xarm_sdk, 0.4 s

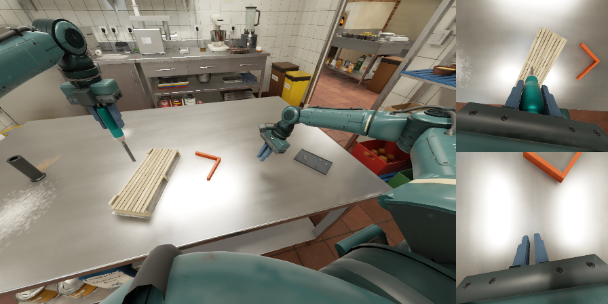R 492 -327 69, 11 39 -92, 98 9 15, 11. L 604 155 272, 1 0 -100, -27 -96 0, 35. Base. Head -21 42. Camera 108 -30 516, 69 -26 -67, -35 -93 0
right.set_servo_cartesian([492.4, -326.8, 69.2, 170.4, -21.7, 98.7])
right.set_gripper_position(85)
left.set_servo_cartesian([604.3, 155.3, 272.1, 179.9, -0.5, -15.6])
left.set_gripper_position(267)
base.move(0.0, 0.0, 0.0)
head.move(-20.8, 42.0)

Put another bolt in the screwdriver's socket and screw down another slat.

right.set_servo_cartesian([466.1, -417.1, 65.5, 172.6, -14.7, 102.8])
left.set_servo_cartesian([604.1, 155.1, 273.1, 180.0, -0.5, -15.6])
left.set_gripper_position(0)
base.move(0.0, 0.1, 0.0)
